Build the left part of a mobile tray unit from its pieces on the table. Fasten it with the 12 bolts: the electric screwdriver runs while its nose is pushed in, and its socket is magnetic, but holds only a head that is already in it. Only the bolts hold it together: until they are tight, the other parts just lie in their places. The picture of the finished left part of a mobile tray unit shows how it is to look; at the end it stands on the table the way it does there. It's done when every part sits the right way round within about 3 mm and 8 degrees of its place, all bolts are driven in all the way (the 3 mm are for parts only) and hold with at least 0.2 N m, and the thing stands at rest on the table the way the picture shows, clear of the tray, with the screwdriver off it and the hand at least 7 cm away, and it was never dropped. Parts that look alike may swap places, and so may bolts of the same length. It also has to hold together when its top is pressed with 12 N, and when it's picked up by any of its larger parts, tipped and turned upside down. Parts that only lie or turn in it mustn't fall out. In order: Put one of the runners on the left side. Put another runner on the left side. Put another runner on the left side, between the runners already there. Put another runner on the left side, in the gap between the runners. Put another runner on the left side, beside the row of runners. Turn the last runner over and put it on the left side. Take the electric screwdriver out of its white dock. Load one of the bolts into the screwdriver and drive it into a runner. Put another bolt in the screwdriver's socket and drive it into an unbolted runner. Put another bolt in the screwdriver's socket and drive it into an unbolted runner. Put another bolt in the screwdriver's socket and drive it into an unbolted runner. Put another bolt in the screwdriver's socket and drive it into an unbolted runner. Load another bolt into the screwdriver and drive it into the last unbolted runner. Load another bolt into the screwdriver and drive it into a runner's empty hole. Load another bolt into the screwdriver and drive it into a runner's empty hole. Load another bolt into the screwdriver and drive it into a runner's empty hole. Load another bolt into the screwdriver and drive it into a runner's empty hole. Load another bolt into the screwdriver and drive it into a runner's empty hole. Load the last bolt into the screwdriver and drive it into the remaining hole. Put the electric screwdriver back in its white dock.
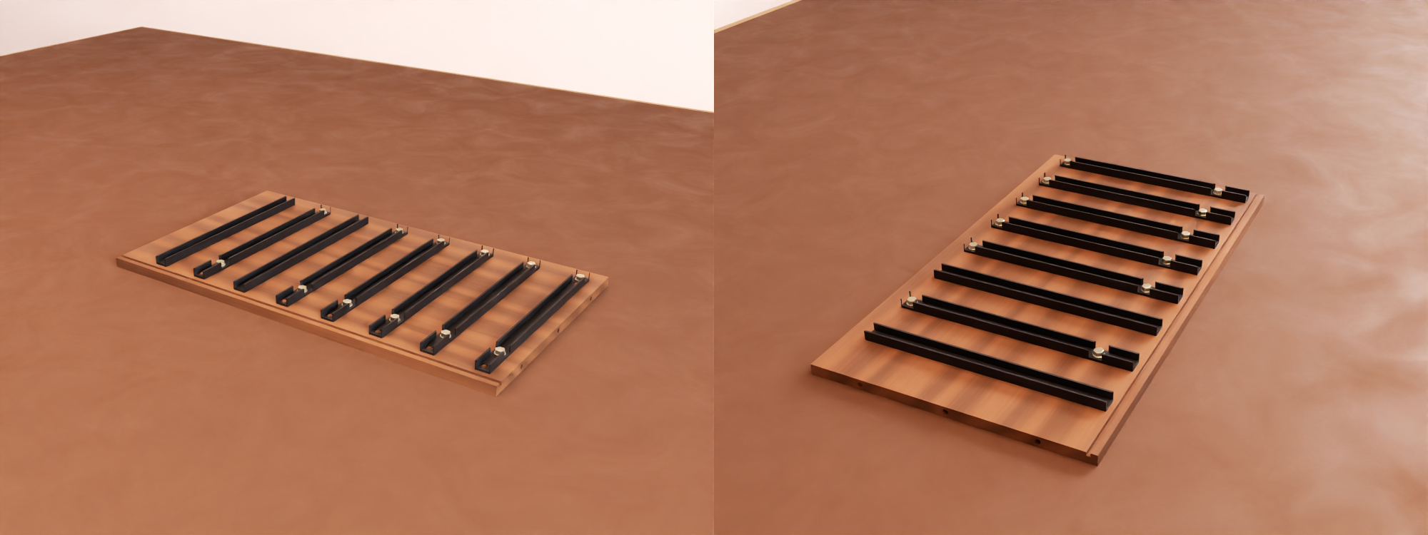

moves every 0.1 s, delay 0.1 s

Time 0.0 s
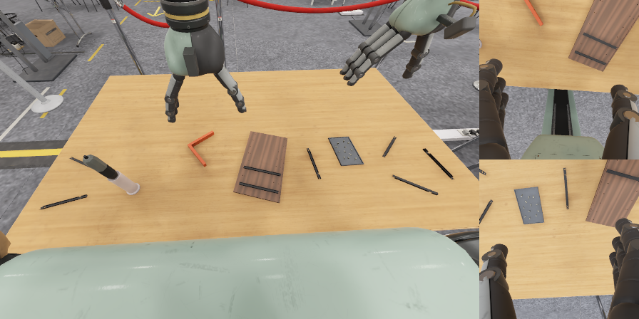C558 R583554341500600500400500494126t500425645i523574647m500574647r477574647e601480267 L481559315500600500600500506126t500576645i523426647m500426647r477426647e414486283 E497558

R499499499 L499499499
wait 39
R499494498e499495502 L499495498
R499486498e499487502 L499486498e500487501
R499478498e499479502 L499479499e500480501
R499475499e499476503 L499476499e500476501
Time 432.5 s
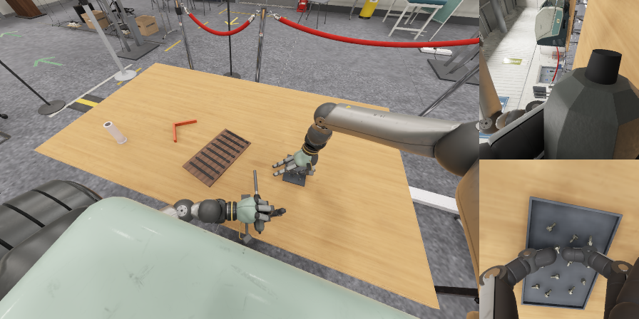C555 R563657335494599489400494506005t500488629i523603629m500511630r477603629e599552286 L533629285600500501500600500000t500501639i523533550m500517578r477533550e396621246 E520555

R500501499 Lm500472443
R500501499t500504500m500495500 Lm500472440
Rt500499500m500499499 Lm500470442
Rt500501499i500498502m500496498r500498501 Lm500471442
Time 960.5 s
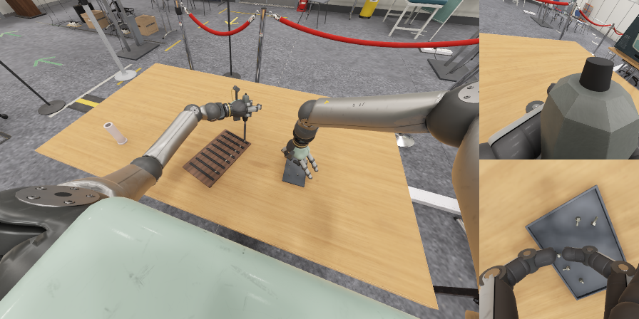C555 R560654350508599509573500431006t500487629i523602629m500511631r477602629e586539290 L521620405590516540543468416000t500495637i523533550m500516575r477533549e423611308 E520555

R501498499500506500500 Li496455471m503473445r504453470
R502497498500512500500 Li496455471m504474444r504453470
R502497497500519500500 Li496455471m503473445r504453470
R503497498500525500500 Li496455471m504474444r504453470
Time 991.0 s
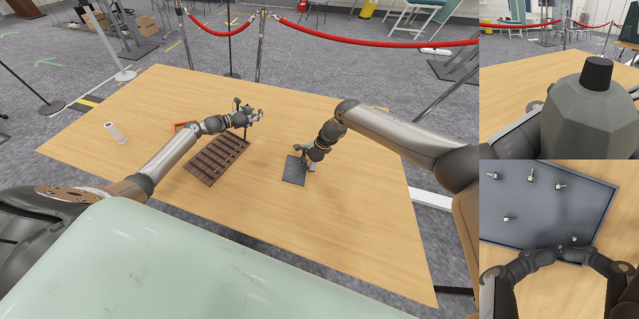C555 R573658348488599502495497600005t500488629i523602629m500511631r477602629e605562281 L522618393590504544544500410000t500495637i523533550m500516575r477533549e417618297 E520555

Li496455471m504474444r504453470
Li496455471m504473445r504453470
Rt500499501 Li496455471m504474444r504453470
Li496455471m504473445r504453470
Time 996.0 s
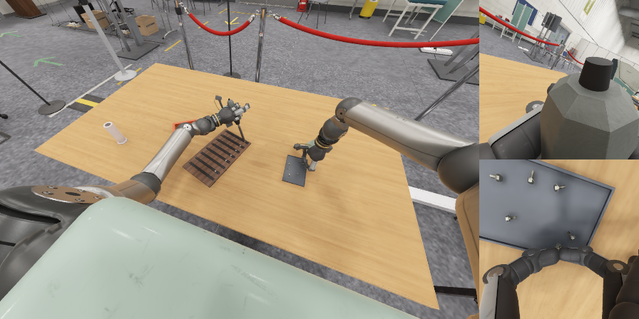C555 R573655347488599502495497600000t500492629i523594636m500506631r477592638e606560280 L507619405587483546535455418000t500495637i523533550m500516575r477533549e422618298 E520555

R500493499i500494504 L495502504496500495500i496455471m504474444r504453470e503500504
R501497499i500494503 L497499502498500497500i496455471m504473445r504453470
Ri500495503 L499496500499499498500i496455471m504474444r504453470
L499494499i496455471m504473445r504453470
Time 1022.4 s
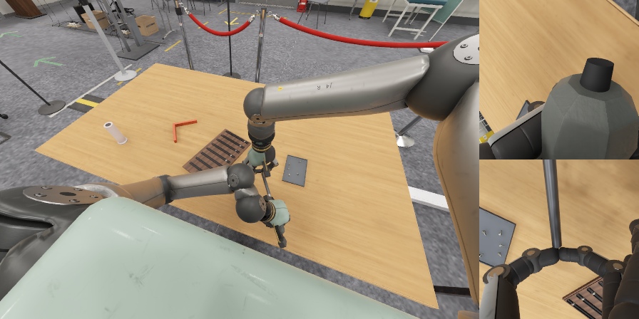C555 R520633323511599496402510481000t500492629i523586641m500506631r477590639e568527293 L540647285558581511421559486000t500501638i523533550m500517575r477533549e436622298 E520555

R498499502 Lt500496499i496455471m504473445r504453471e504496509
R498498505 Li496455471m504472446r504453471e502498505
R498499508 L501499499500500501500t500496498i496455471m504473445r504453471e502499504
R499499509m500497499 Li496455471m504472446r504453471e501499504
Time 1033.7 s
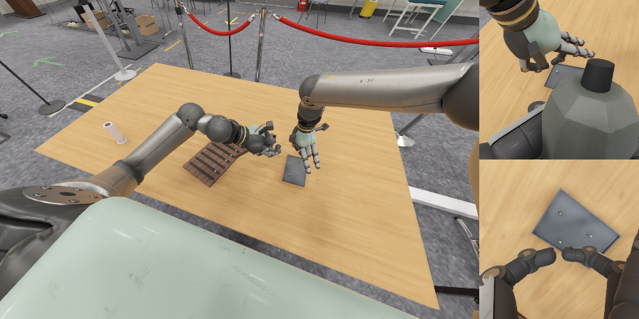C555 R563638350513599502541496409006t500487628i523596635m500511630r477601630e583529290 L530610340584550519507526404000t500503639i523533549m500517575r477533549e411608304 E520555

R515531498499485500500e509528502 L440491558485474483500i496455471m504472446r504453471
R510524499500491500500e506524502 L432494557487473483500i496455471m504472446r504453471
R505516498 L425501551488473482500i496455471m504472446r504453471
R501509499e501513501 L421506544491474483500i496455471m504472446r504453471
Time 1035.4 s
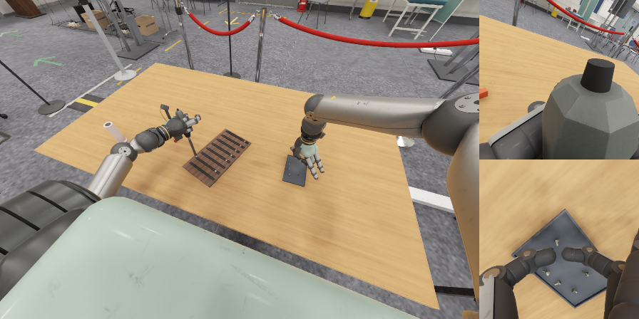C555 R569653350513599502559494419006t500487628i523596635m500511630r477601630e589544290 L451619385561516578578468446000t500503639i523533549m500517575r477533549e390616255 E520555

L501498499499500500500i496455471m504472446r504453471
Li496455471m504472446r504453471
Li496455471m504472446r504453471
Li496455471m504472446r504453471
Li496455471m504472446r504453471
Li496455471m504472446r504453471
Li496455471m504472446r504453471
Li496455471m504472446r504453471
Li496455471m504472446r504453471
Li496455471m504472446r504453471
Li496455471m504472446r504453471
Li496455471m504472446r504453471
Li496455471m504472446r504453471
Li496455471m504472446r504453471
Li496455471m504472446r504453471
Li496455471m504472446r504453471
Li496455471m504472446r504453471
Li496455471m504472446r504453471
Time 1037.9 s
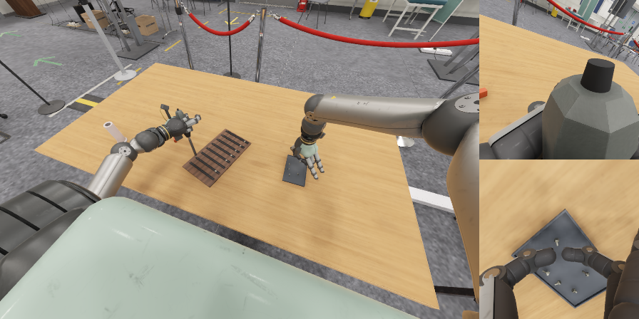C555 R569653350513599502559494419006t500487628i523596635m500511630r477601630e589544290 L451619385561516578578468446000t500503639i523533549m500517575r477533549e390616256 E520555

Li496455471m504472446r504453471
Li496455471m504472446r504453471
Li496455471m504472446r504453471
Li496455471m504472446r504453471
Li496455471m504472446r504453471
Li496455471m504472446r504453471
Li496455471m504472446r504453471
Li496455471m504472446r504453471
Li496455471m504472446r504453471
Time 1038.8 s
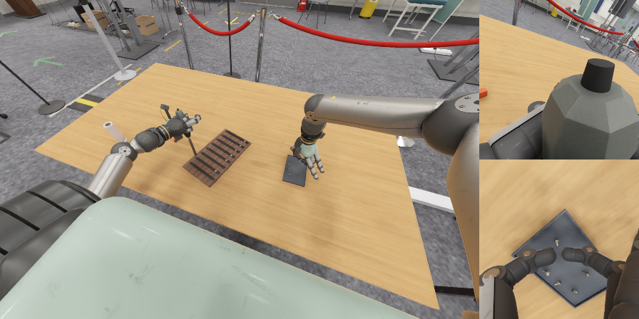C555 R569653350513599502559494419006t500487628i523596635m500511630r477601630e589544290 L451619385561516578578468446000t500503639i523533549m500517575r477533549e390616256 E520555

Li496455471m504472446r504453471
Li496455471m504472446r504453471
Li496455471m504472446r504453471
Li496455471m504472446r504453471
Li496455471m504472446r504453471
Li496455471m504472446r504453471
Li496455471m504472446r504453471
Li496455471m504472446r504453471
Li496455471m504472446r504453471
Li496455471m504472446r504453471
Li496455471m504472446r504453471
Li496455471m504472446r504453471
Li496455471m504472446r504453471
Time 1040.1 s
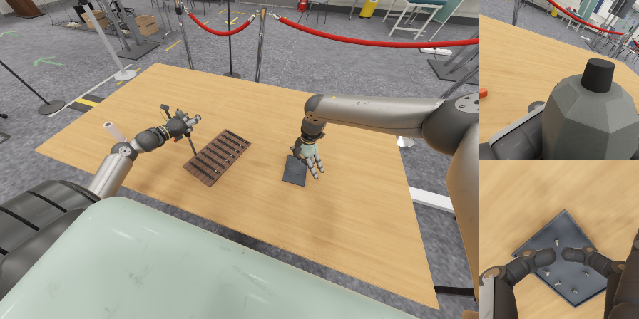C555 R569653350513599502559494419006t500487628i523596635m500511630r477601630e589544290 L451619385561516578578468446000t500503639i523533549m500517575r477533549e390616256 E520555

Li496455471m504472446r504453471
Li496455471m504472446r504453471
Li496455471m504472446r504453471
Li496455471m504472446r504453471
Li496455471m504472446r504453471
Li496455471m504472446r504453471
Li496455471m504472446r504453471
Li496455471m504472446r504453471
Li496455471m504472446r504453471
Li496455471m504472446r504453471
Li496455471m504472446r504453471
R501500499 Li496455471m504472446r504453471
R501501498500499500500 Li496455471m504472446r504453471
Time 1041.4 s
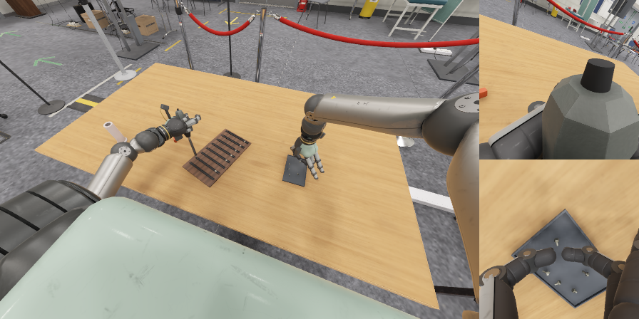C555 R569653350513599502559494419006t500487628i523596635m500511630r477601630e589544290 L451619385561516578578468446000t500503639i523533549m500517575r477533549e390616256 E520555

R500502498501498500500 Li496455471m504472446r504453471
R500503498501497500500 Li496455471m504472446r504453471
R500504499500497500500 Li496455471m504472446r504453471
R500504499500497500500 Li496455471m504472446r504453471
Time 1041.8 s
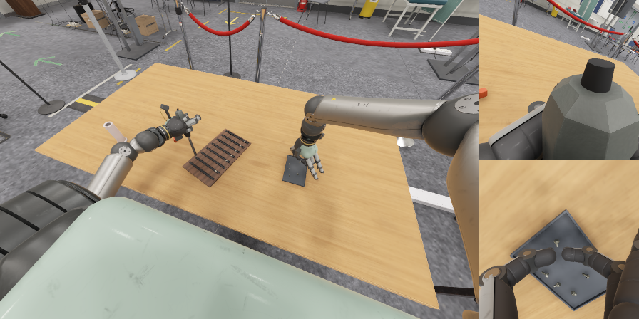C555 R569654350513599503561495421006t500487628i523596635m500511630r477601630e589544290 L451619385561516578578468446000t500503639i523533549m500517575r477533549e390616256 E520555

R500504499500498500500 Li496455471m504472446r504453471
R501505499500498500500 Li496455471m504472446r504453471
R501505499 Li496455471m504472446r504453471
R501505499 Li496455471m504472446r504453471
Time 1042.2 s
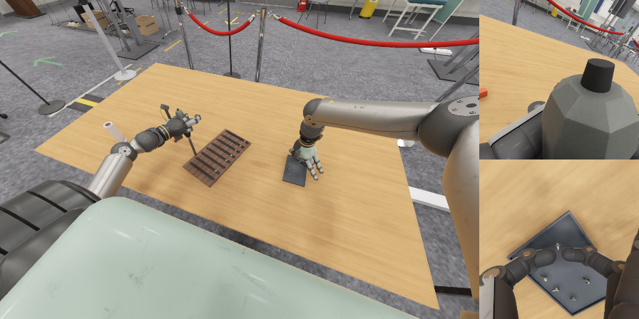C555 R569656350513599503564495423006t500487628i523596635m500511630r477601630e589545291 L451619385561516578578468446000t500503639i523533549m500517575r477533549e390616256 E520555

R500504498 Li496455471m504472446r504453471
R500503498 Li496455471m504472446r504453471
R500499499 Li496455471m504472446r504453471
Li496455471m504472446r504453471
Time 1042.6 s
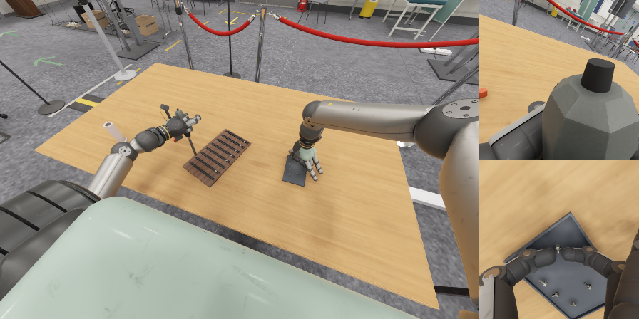C555 R569658350513599504564495423005t500488628i523596635m500510630r477601630e588547291 L451619385561516578578468446000t500503639i523533549m500517575r477533549e390616256 E520555

Rt500500501 Li496455471m504472446r504453471
Li496455471m504472446r504453471
Li496455471m504472446r504453471
R501499498 Li496455471m504472446r504453471
Rt500499501 Li496455471m504472446r504453471
Li496455471m504472446r504453471
Li496455471m504472446r504453471
Li496455471m504472446r504453471
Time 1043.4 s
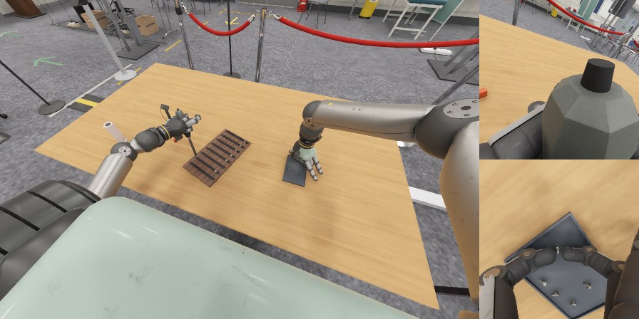C555 R569658350513599504564495423006t500488629i523596635m500510630r477601630e588546291 L451619385561516578578468446000t500503639i523533549m500517575r477533549e390616256 E520555

Li496455471m504472446r504453471
Li496455471m504472446r504453471
Li496455471m504472446r504453471
Li496455471m504472446r504453471
Li496455471m504472446r504453471
Li496455471m504472446r504453471
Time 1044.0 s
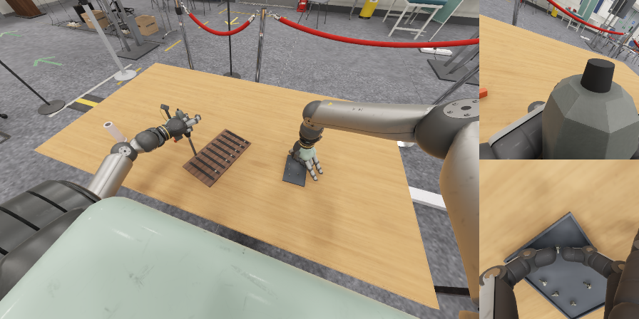C555 R569658350513599504564495423006t500488629i523596635m500510630r477601630e588546291 L451619385561516578578468446000t500503639i523533549m500517575r477533549e390616256 E520555

Li496455471m504472446r504453471
Li496455471m504472446r504453471
Li496455471m504472446r504453471
Li496455471m504472446r504453471
Li496455471m504472446r504453471
Li496455471m504472446r504453471
Li496455471m504472446r504453471
Li496455471m504472446r504453471
Li496455471m504472446r504453471
Li496455471m504472446r504453471
Li496455471m504472446r504453471
Rt500499501 Li496455471m504472446r504453471
Li496455471m504472446r504453471
Li496455471m504472446r504453471
Li496455471m504472446r504453471
Li496455471m504472446r504453471
Li496455471m504472446r504453471
Li496455471m504472446r504453471
Li496455471m504472446r504453471
Li496455471m504472446r504453471
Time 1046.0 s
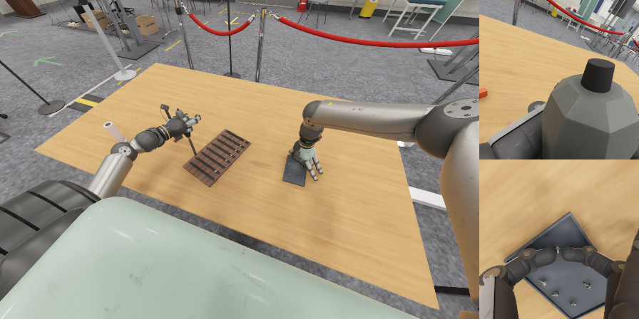C555 R569658350513599504564495423006t500487629i523596635m500510630r477601630e589546291 L451619385561516578578468446000t500503639i523533549m500517575r477533549e390616256 E520555

Li496455471m504472446r504453471
Li496455471m504472446r504453471
Li496455471m504472446r504453471
Rt500498500 Li496455471m504472446r504453471
Li496455471m504472446r504453471
Li496455471m504472446r504453471
Li496455471m504472446r504453471
Rt500500501 Li496455471m504472446r504453471
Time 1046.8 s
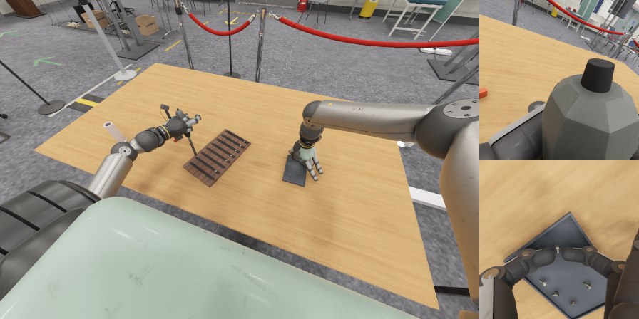C555 R569658350513599504564495423007t500486629i523596635m500510630r477601630e588546291 L451619385561516578578468446000t500503639i523533549m500517575r477533549e390616256 E520555

Li496455471m504472446r504453471
Li496455471m504472446r504453471
Li496455471m504472446r504453471
Li496455471m504472446r504453471
Li496455471m504472446r504453471
Rt500501500 Li496455471m504472446r504453471
Li496455471m504472446r504453471
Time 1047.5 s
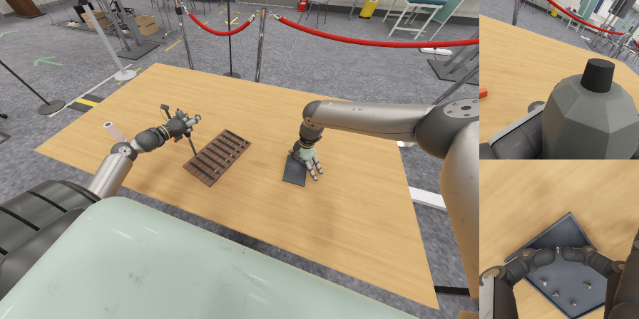C555 R569658350513599504564495423006t500487629i523596635m500510630r477601630e588546291 L451619385561516578578468446000t500503639i523533549m500517575r477533549e390616256 E520555

Li496455471m504472446r504453471
Li496455471m504472446r504453471
Li496455471m504472446r504453471
Li496455471m504472446r504453471
Li496455471m504472446r504453471
Li496455471m504472446r504453471
Li496455471m504472446r504453471
Li496455471m504472446r504453471
Li496455471m504472446r504453471
Li496455471m504472446r504453471
Li496455471m504472446r504453471
Rt500500501 Li496455471m504472446r504453471
Li496455471m504472446r504453471
Li496455471m504472446r504453471
Li496455471m504472446r504453471
Li496455471m504472446r504453471
Li496455471m504472446r504453471
Rt500499500 Li496455471m504472446r504453471
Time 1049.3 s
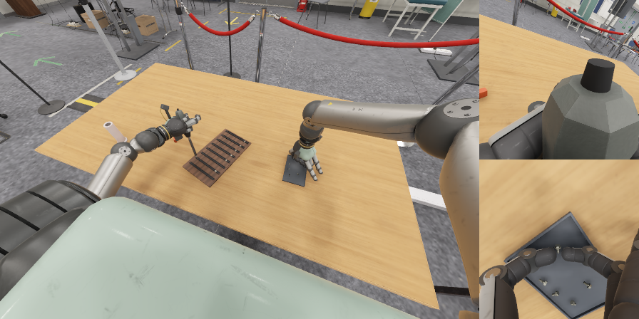C555 R569658350513599504564495423005t500488629i523596635m500510630r477601630e589546291 L451619385561516578578468446000t500503639i523533549m500517575r477533549e390616256 E520555

Li496455471m504472446r504453471
Li496455471m504472446r504453471
Li496455471m504472446r504453471
Li496455471m504472446r504453471
Li496455471m504472446r504453471
Li496455471m504472446r504453471
Li496455471m504472446r504453471
Li496455471m504472446r504453471
Li496455471m504472446r504453471
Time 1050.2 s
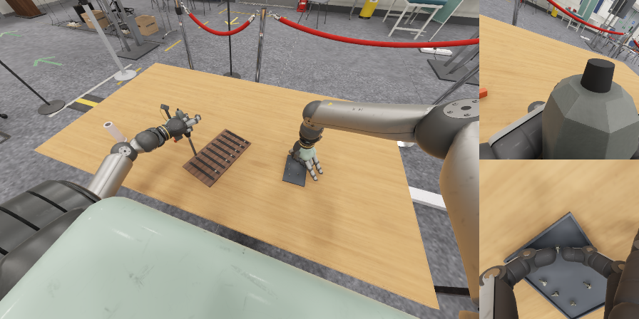C555 R569658350513599504564495423006t500487629i523596635m500510630r477601630e589546291 L451619385561516578578468446000t500503639i523533549m500517575r477533549e390616256 E520555

Li496455471m504472446r504453471
L501499498i496455471m504472446r504453471
Li496455471m504472446r504453471
L501501497i496455471m504472446r504453471
L500502497i496455471m504472446r504453471
L500503498i496455471m504472446r504453471
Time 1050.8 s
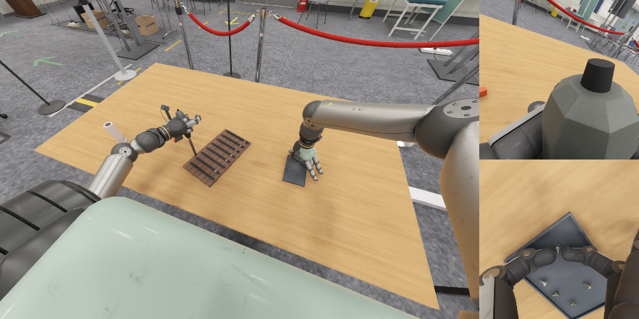C555 R569658350513599504564495423006t500487629i523596635m500510630r477601630e588546291 L451620385561516578578468446000t500503639i523533549m500517575r477533549e390616255 E520555

L500503499i496455471m504472446r504453471
L500503499i496455471m504472446r504453471
L501498498i496455471m504472446r504453471
Li496455471m504472446r504453471
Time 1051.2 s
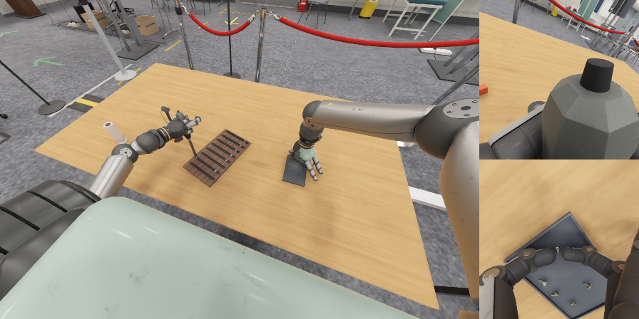C555 R569658350513599504564495423006t500487629i523596635m500510630r477601630e588546291 L450621385561516578578467446000t500503639i523533549m500517575r477533549e390616255 E520555

Li496455471m504472446r504453471
L500498499i496455471m504472446r504453471
Li496455471m504472446r504453471
Li496455471m504472446r504453471
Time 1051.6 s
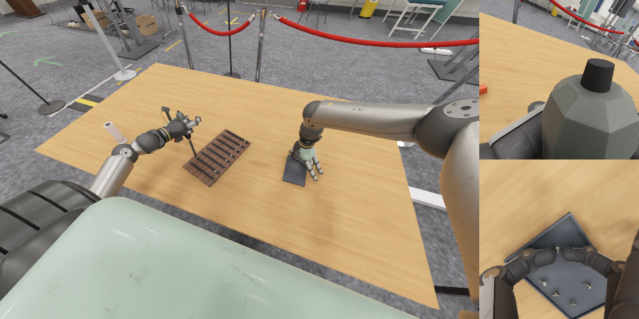C555 R569658350513599504564495423006t500487629i523596635m500510630r477601630e588546291 L451621385561516578578468446000t500503639i523533549m500517575r477533549e390616255 E520555

Li496455471m504472446r504453471
Rt500500501 Li496455471m504472446r504453471
Li496455471m504472446r504453471
Li496455471m504472446r504453471
Li496455471m504472446r504453471
Li496455471m504472446r504453471
Li496455471m504472446r504453471
Li496455471m504472446r504453471
Li496455471m504472446r504453471
Li496455471m504472446r504453471
Li496455471m504472446r504453471
Rt500499500 Li496455471m504472446r504453471
Li496455471m504472446r504453471
Li496455471m504472446r504453471
Li496455471m504472446r504453471
Li496455471m504472446r504453471
Li496455471m504472446r504453471
Li496455471m504472446r504453471
Li496455471m504472446r504453471
Li496455471m504472446r504453471
Li496455471m504472446r504453471
Li496455471m504472446r504453471
Li496455471m504472446r504453471
Li496455471m504472446r504453471
Li496455471m504472446r504453471
Rt500500501 Li496455471m504472446r504453471
Li496455471m504472446r504453471
Li496455471m504472446r504453471
Li496455471m504472446r504453471
Li496455471m504472446r504453471
Li496455471m504472446r504453471
Li496455471m504472446r504453471
Li496455471m504472446r504453471
Li496455471m504472446r504453471
Li496455471m504472446r504453471
Li496455471m504472446r504453471
Rt500499500 Li496455471m504472446r504453471
Li496455471m504472446r504453471
Li496455471m504472446r504453471
Li496455471m504472446r504453471
Li496455471m504472446r504453471
Li496455471m504472446r504453471
Li496455471m504472446r504453471
Li496455471m504472446r504453471
Li496455471m504472446r504453471
Li496455471m504472446r504453471
Li496455471m504472446r504453471
Li496455471m504472446r504453471
Rt500500501 Li496455471m504472446r504453471
Li496455471m504472446r504453471
Li496455471m504472446r504453471
Li496455471m504472446r504453471
Li496455471m504472446r504453471
Li496455471m504472446r504453471
Li496455471m504472446r504453471
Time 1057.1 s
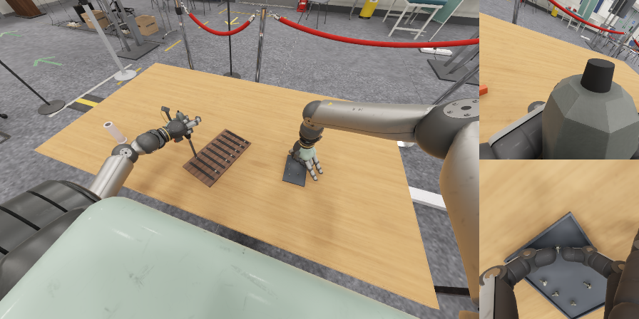C555 R569658350513599504564495423006t500487629i523596635m500510630r477601630e588546291 L451621385561516578578468446000t500503639i523533549m500517575r477533549e390617255 E520555

Li496455471m504472446r504453471
Li496455471m504472446r504453471
Li496455471m504472446r504453471
Li496455471m504472446r504453471
Rt500499500 Li496455471m504472446r504453471
Li496455471m504472446r504453471
Li496455471m504472446r504453471
Li496455471m504472446r504453471
Li496455471m504472446r504453471
Li496455471m504472446r504453471
Li496455471m504472446r504453471
Li496455471m504472446r504453471
Li496455471m504472446r504453471
Li496455471m504472446r504453471
Li496455471m504472446r504453471
Li496455471m504472446r504453471
Rt500500501 Li496455471m504472446r504453471
Li496455471m504472446r504453471
Li496455471m504472446r504453471
Li496455471m504472446r504453471
Li496455471m504472446r504453471
Li496455471m504472446r504453471
Li496455471m504472446r504453471
Li496455471m504472446r504453471
Li496455471m504472446r504453471
L500499499i496455471m504472446r504453471
Li496455471m504472446r504453471
L500499500i496455471m504472446r504453471
Rt500499500 L500499500i496455471m504472446r504453471
L500499500i496455471m504472446r504453471
L500499500i496455471m504472446r504453471
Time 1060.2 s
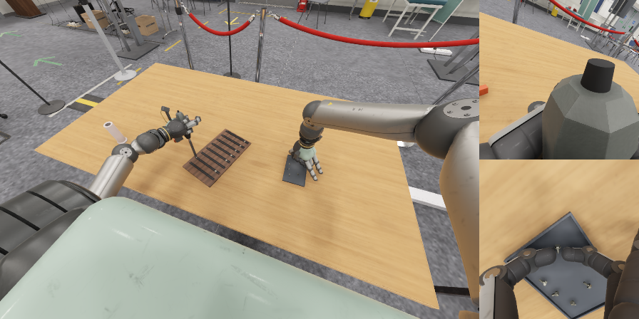C555 R569658350513599504564495423006t500487629i523596635m500510630r477601630e588546291 L450621385561516578578468446000t500503639i523533549m500517575r477533549e390616255 E520555

L500499500i496455471m504472446r504453471
L502495495504500503500i496455471m504472446r504453471
L506490487510500506500i496455471m504472446r504453471
L510488481513500507500i496455471m504472446r504453471
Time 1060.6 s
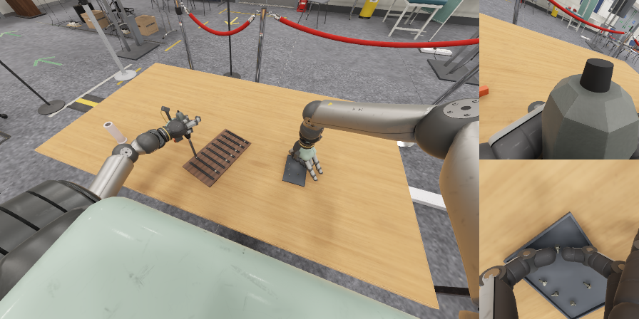C555 R569658350513599504564495423006t500487629i523596635m500510630r477601630e588546291 L451621385561515578578470445000t500503639i523533549m500517575r477533549e390617255 E520555

L511489479514500508500i496455471m504472446r504453471
L512491479515500508500i496455471m504472446r504453471
L511493479514501508500i496455471m504472446r504453471
L508495484510501506500i496455471m504472446r504453471
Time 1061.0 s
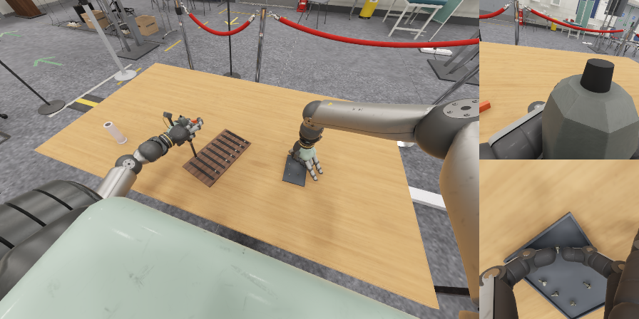C555 R569658350513599504564495423006t500487629i523596635m500510630r477601630e588546291 L455617377559505580580490441000t500503639i523533549m500517575r477533549e393619245 E520555

L505497492505500503500i496455471m504472446r504453471
Rt500500501 Li496455471m504472446r504453471
L501499499i496455471m504472446r504453471
Li496455471m504472446r504453471
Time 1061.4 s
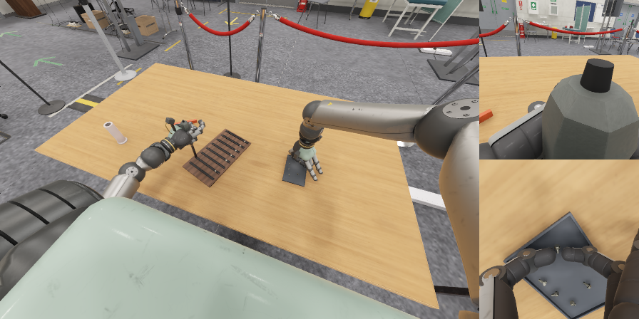C555 R569658350513599504564495423006t500487629i523596635m500510630r477601630e588546291 L457616373559501581581500441000t500503639i523533549m500517575r477533549e394619241 E520555

Li496455471m504472446r504453471
Li496455471m504472446r504453471
Li496455471m504472446r504453471
Li496455471m504472446r504453471
L501500498i496455471m504472446r504453471
L501501498i496455471m504472446r504453471
L501504499i496455471m504472446r504453471
Rt500500499 L501508499i496455471m504472446r504453471
L501509498i496455471m504472446r504453471
L501510498i496455471m504472446r504453471
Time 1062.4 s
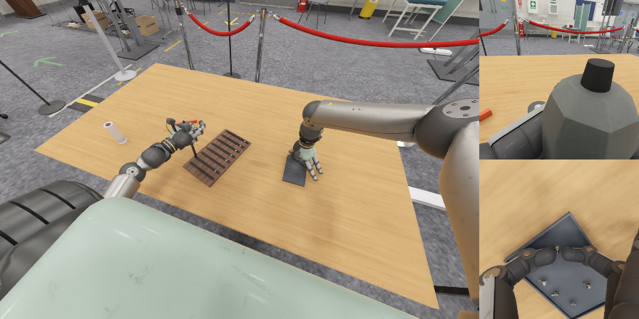C555 R569658351513599504564495423006t500487629i523596635m500510630r477601630e588547291 L457617373559502581581500441000t500503639i523533549m500517575r477533549e394620242 E520555

L500511499i496455471m504472446r504453471
L500513499i496455471m504472446r504453471
Li496455471m504472446r504453471
Li496455471m504472446r504453471
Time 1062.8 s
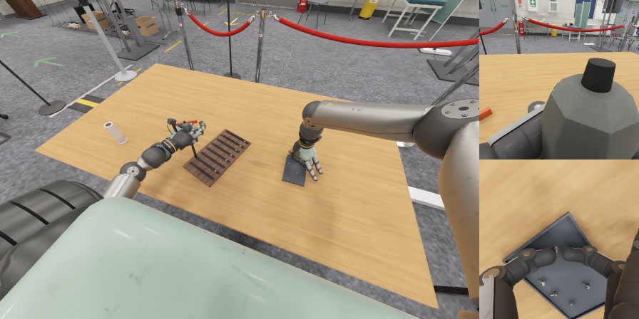C555 R569658351513599504564495423006t500487628i523596635m500510630r477601630e588547292 L457618374559503581581501441000t500503639i523533549m500517575r477533549e394619243 E520555

L499512498i496455471m504472446r504453471
Li496455471m504472446r504453471
Rt500500501 Li496455471m504472446r504453471
Li496455471m504472446r504453471
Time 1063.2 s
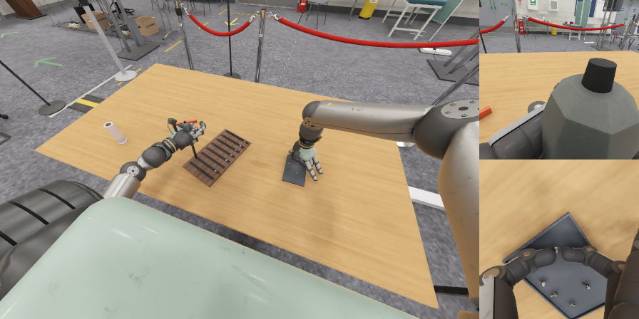C555 R569658351513599504564495423006t500487628i523596635m500510630r477601630e588547292 L457618374559504581581501441000t500503639i523533549m500517575r477533549e393619243 E520555

Li496455471m504472446r504453471
Li496455471m504472446r504453471
Li496455471m504472446r504453471
Li496455471m504472446r504453471
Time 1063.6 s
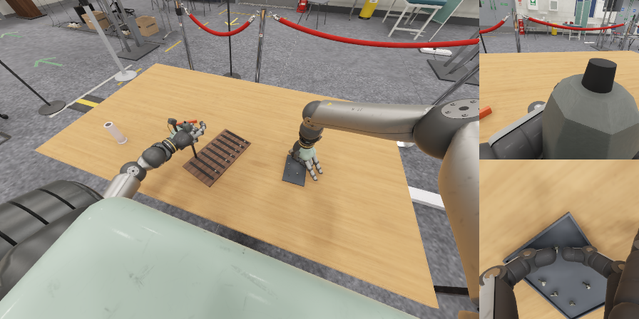C555 R569658351513599504564495423006t500488629i523596635m500510630r477601630e588547292 L457618374559504581581501441000t500503639i523533549m500517575r477533549e394619243 E520555

Li496455471m504472446r504453471
Li496455471m504472446r504453471
Li496455471m504472446r504453471
Li496455471m504472446r504453471
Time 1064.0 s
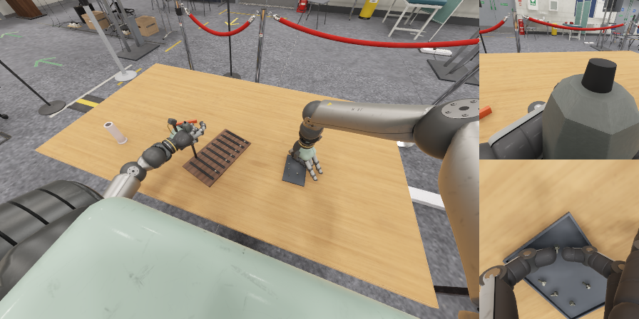C555 R569658351513599504564495423005t500488629i523596635m500510630r477601630e588547292 L457618374559504581581501441000t500503639i523533549m500517575r477533549e394619243 E520555

Rt500499500 Li496455471m504472446r504453471
Li496455471m504472446r504453471
Li496455471m504472446r504453471
Li496455471m504472446r504453471
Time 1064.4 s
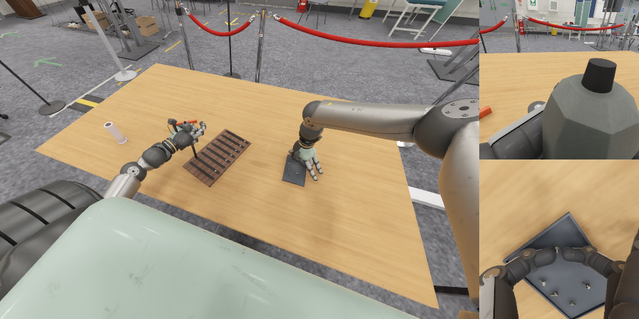C555 R569658351513599504564495423006t500487629i523596635m500510630r477601630e588547292 L457618374559504581581501441000t500503639i523533549m500517575r477533549e394619243 E520555

Li496455471m504472446r504453471
Li496455471m504472446r504453471
Li496455471m504472446r504453471
Li496455471m504472446r504453471
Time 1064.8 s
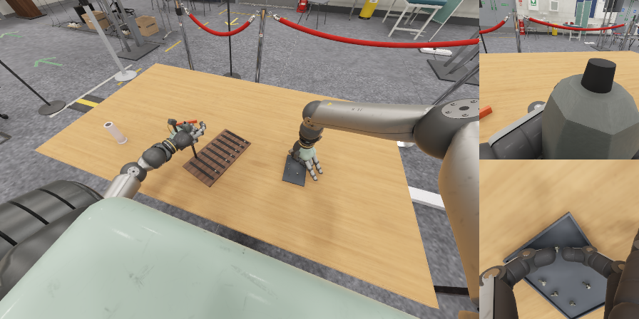C555 R569658351513599504564495423006t500487629i523596635m500510630r477601630e588547292 L457618374559503581581501441000t500503639i523533549m500517575r477533549e394620242 E520555

Li496455471m504472446r504453471
Li496455471m504472446r504453471
Li496455471m504472446r504453471
Li496455471m504472446r504453471
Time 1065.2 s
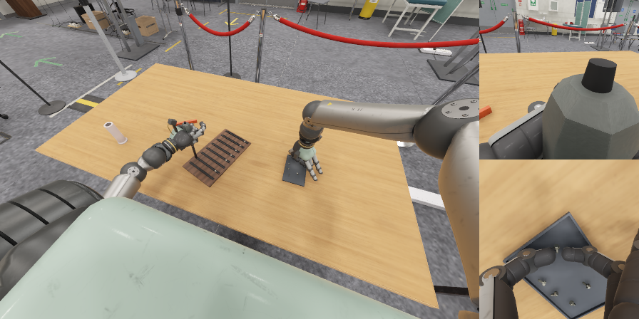C555 R569658351513599504564495423006t500487629i523596635m500510630r477601630e588547292 L457618374559504581581501441000t500503639i523533549m500517575r477533549e394620243 E520555

Li496455471m504472446r504453471
Li496455471m504472446r504453471
Li496455471m504472446r504453471
Li496455471m504472446r504453471
Li496455471m504472446r504453471
Li496455471m504472446r504453471
Li496455471m504472446r504453471
Li496455471m504472446r504453471
Li496455471m504472446r504453471
Li496455471m504472446r504453471
Li496455471m504472446r504453471
Li496455471m504472446r504453471
Li496455471m504472446r504453471
Li496455471m504472446r504453471
Li496455471m504472446r504453471
Rt500502500i500507494m500498500 L499508497i496455471m504472446r504453471
R500500500t500505500m500495500 L500502497503501499500i496455471m504472446r504453471
R500501500 L502496495504501500500i496455471m504472446r504453471
Rt500504500m500495500 L506495491507500504500i496455471m504472446r504453471
Rt500499500m500499500 L511498486510500508500t500493498i496455471m504472446r504453471
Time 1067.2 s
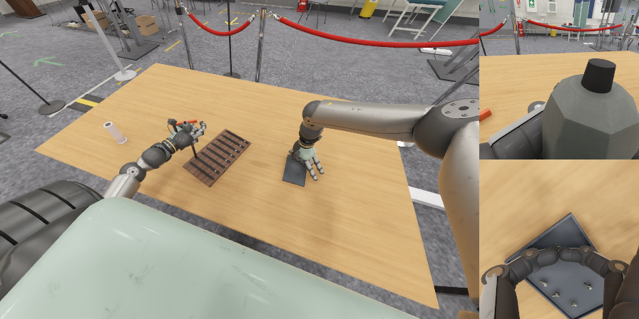C555 R569658351513599504564495423000t500491628i523601631m500507631r477601630e588547291 L458617372560502580580504440000t500503639i523533549m500517575r477533549e394619242 E520555

Rt500501499i500501499m500497498r500500499 L516501483512500511500t500492497i496455471m504472446r504453471
Rt500502499i500497503m500495497r500497503 L518503482513500513500t500491497i496455471m504472446r504453471
Rt500503499i500494505r500494505 L519506482513500514500t500492497i496455471m504472446r504453471e504501489
R500499499i500494505r500495504 L519507482513500513500i496455471m504472446r504453471
